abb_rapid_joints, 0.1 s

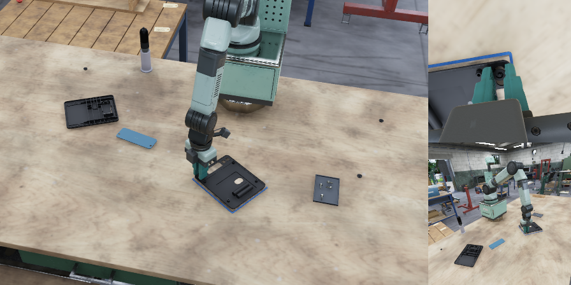R joints 0 56 -5 109 16 17 17, 448 -62 32, 1 0 -100, -58 -81 -1, 15. Camera 1547 169 1249, -71 -12 -69, -20 98 3
MoveAbsJ [0.0,55.6,-5.3,108.5,16.0,16.6,17.3], vmax, fine, tool0;
g_MoveTo 15.2;

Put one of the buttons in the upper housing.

MoveAbsJ [0.1,56.0,-5.2,108.4,16.1,16.2,17.3], vmax, fine, tool0;
g_MoveTo 12.3;
